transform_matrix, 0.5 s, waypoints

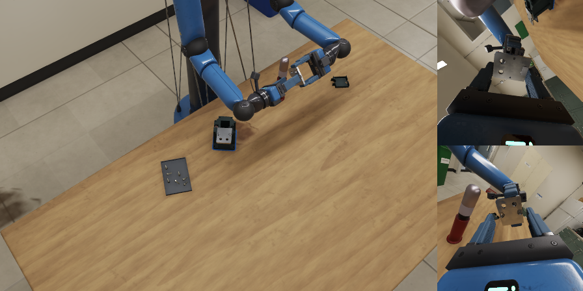R 450 -31 229, 0 100 0, 71 0 71, 68. L 456 12 236, -1 -100 0, 71 0 -70, 68. Base. Camera 1140 -924 1359, -45 37 -81, 63 77 -1
right matrix: -0.708 0.707 0.000 0.450 -0.001 -0.001 1.000 -0.031 0.707 0.708 0.001 0.229; gripper: 0.068
left matrix: -0.702 0.712 -0.007 0.456 0.006 -0.004 -1.000 0.012 -0.712 -0.702 -0.001 0.236; gripper: 0.068
base: 0.000 0.000 0.000

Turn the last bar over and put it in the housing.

right matrix: -0.708 0.707 0.000 0.450 0.001 0.001 1.000 -0.031 0.707 0.708 -0.002 0.229
left matrix: -0.706 0.708 -0.005 0.456 0.002 -0.005 -1.000 0.009 -0.708 -0.706 0.002 0.236; gripper: 0.059
